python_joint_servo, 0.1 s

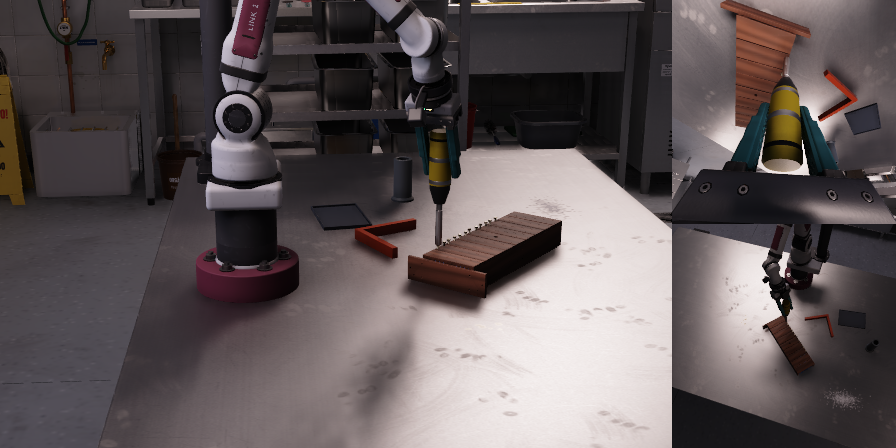R joints 11 6 128 18 49 -106, 325 26 185, 18 32 -93, -86 51 0, 37. Camera 49 -1636 621, 6 95 -30, 100 -6 -1
arm.servo_j([0.187, 0.111, 2.232, 0.321, 0.862, -1.848])
arm.gripper.move(0.037)

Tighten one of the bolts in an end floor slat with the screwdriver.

arm.servo_j([0.184, 0.117, 2.238, 0.334, 0.846, -1.851])
arm.gripper.move(0.027)
